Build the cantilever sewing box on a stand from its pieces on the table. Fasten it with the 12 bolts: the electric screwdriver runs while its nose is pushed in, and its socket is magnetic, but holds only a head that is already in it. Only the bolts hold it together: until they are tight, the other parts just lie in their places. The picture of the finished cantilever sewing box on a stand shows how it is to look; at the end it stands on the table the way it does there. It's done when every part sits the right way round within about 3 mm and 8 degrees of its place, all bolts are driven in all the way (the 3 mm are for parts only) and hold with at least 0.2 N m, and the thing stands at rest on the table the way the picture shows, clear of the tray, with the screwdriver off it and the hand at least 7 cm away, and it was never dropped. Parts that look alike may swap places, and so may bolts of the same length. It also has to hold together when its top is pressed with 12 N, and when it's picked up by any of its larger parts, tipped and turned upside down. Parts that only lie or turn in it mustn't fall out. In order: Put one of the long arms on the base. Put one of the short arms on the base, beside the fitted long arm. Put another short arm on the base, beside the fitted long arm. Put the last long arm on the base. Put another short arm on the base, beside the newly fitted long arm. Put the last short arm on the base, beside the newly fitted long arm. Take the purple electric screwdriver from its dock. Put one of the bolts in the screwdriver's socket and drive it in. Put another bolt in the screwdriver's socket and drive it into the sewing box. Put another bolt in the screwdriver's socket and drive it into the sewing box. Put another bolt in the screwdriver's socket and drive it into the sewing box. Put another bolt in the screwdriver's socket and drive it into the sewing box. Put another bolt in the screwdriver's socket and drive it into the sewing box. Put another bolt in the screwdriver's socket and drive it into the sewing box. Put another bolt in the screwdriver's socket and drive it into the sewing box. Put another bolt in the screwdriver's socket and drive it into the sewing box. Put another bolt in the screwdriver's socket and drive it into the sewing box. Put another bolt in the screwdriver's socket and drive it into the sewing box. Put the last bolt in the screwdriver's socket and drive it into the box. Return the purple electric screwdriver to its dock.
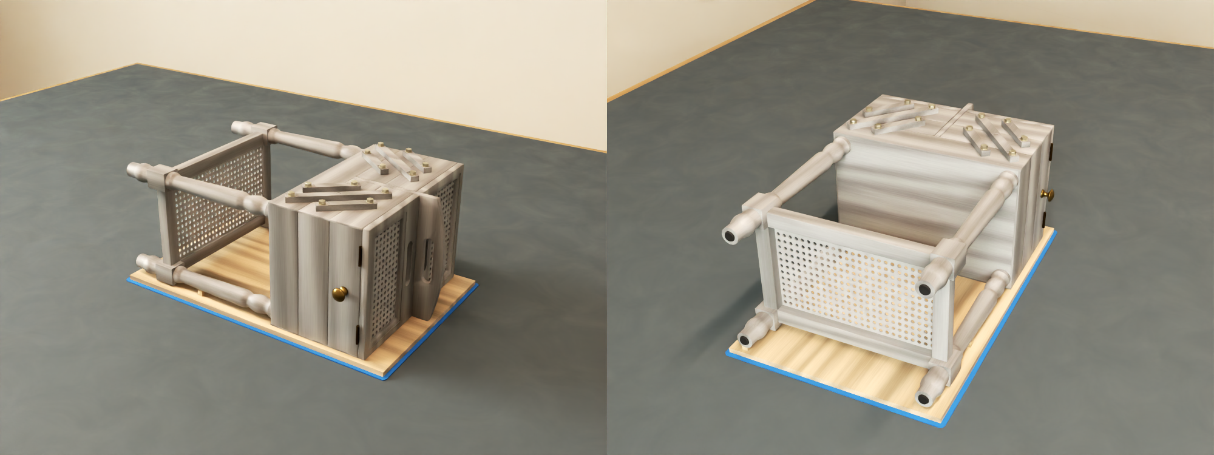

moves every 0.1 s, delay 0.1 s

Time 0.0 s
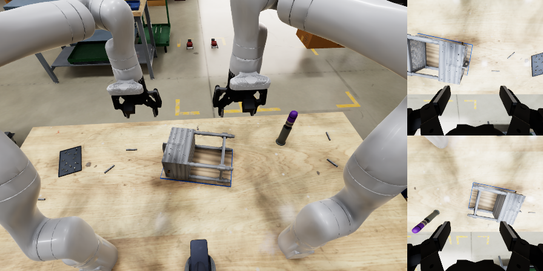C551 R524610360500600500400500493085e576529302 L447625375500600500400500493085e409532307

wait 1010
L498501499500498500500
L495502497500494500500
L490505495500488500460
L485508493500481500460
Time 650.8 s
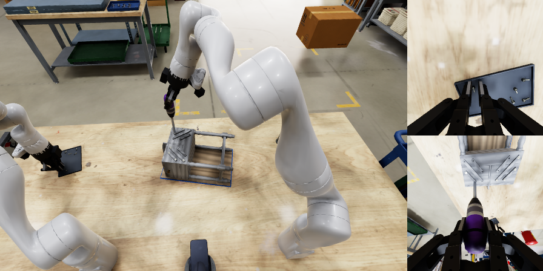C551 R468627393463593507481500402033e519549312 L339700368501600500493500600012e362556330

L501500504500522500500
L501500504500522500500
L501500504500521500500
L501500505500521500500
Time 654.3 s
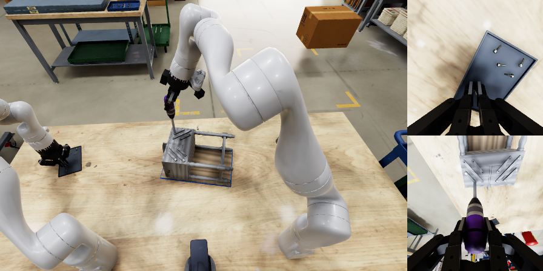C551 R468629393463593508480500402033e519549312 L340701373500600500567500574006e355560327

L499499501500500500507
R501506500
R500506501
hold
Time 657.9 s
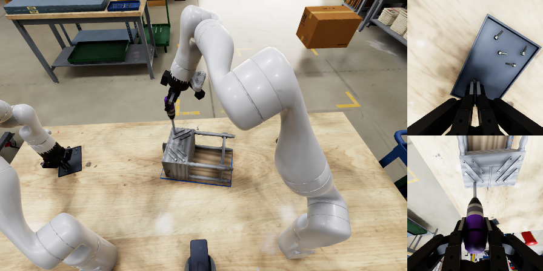C551 R468630393463592507481500402033e519549312 L343701370500600500567500574002e357557326

hold
hold
hold
hold
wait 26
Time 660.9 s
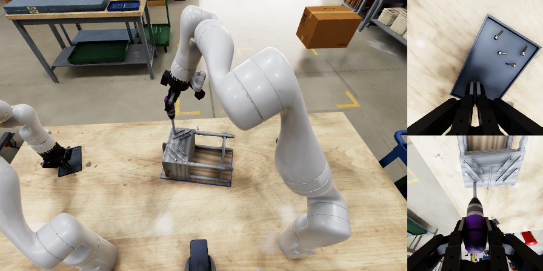C551 R468630393463592507481500402033e519549312 L343701370500600500567500574002e357557326

hold
hold
hold
hold
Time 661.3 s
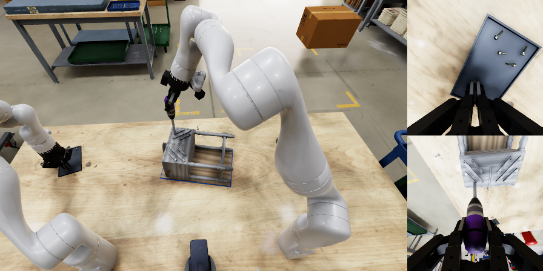C551 R468630393463592507481500402033e519549312 L343701370500600500567500574002e357557326

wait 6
R500506499
hold
hold
hold
hold
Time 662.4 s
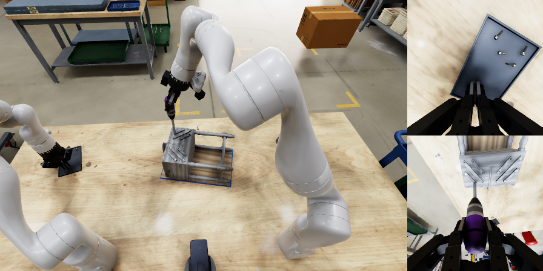C551 R468630393462592508481500402033e519549312 L343701370500600500567500574002e357557326

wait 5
R500505500
R500504500 L500499500
R500502500e496503500 L500496500
R500498500 L503490500500502499500
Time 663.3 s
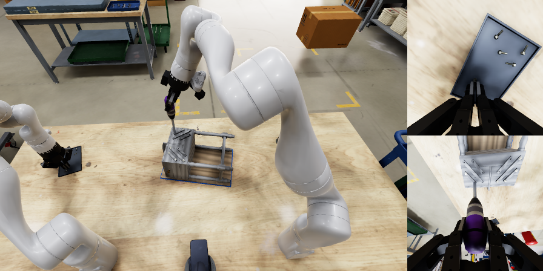C551 R468629393462592507481500402033e519549312 L344701370500600500567500574002e357557326

R500494500 L507484502500505498500
R500489499 L516480503501511496500
R500483500 L526479504502517493500
R499484501 L536481504503523491500
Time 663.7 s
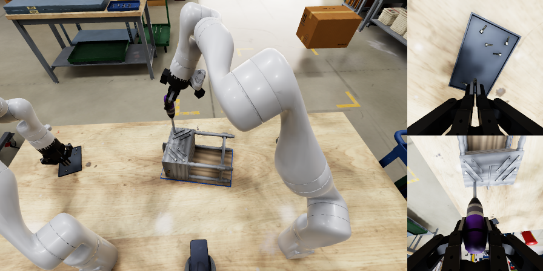C551 R468626392463592507481500402033e519549311 L349694371505600501575496566002e358555322

R499491500 L541484505504528489500e486502483
R499495499 L546485506505530488500
L547484508506531488500
L549482509508531488500e481511489
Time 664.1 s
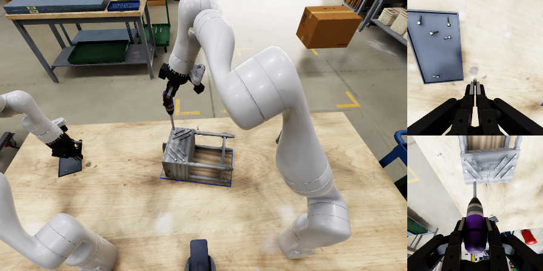C551 R468623393463593507481500402033e520548312 L366687373520598502593480530002e354554315

L549481507510531487500
R500499500 L550481506511531487500
L549482506512530488500
L550482507514529488500
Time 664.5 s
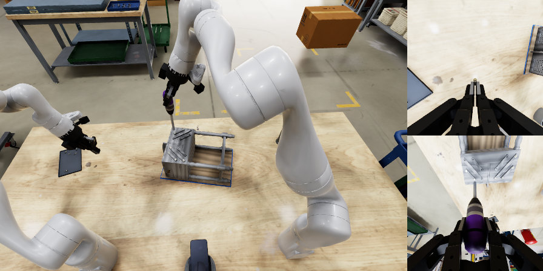C551 R468623393463592507481500402033e520548312 L387679376537593503591464482002e347558311

R501499500 L550482508515529487500
L550482508516528487500
L548482507517527488500e476531506
L548483507519526488500
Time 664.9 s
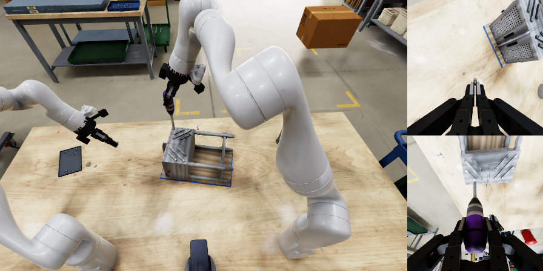C551 R468623393463592507481500402033e520548312 L408671380554584504567459438002e339566312

R500499500 L548484508520525488500
L548482508522525488500
L549480507523524489500
L543481506521520490500
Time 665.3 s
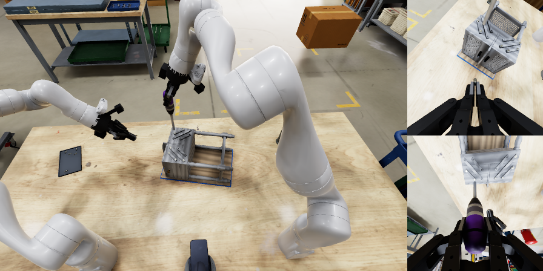C551 R468623393463592507481500402033e520548312 L428663383569573505532475409002e330580317

L538483505518517491500
L527488505514512493500
L520492504510508495500
L510497502505504497500
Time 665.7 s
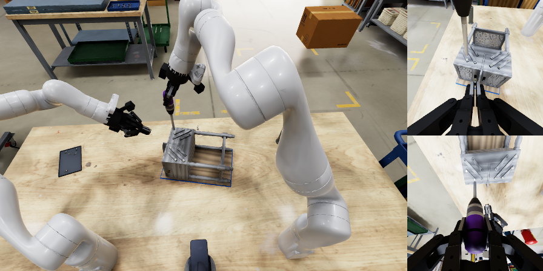C551 R468623393463593507481500402033e520548312 L443657386577563504509497400002e328591325

L504499500
hold
L500500500
hold
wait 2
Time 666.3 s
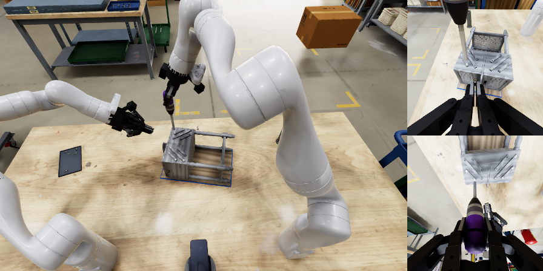C551 R468623393463593507481500402033e520548312 L445657386579562504506499400002e327594327

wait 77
R500498500500498502500
R500495499500496504500
R502492498501492507500
R503490495501488511500
